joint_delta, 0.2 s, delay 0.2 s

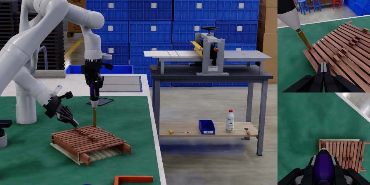R joints 32 43 -36 68 25 75 -31, 424 101 217, 1 1 -100, 58 -82 0, 34. L joints 63 41 -22 137 -84 -59 15, 333 51 87, 71 0 -70, -9 -99 -9, 0. Camera 585 -1731 669, 2 97 -24, 100 -2 0

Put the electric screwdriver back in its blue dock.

R499501501507502492498490 L499501500499500501501501
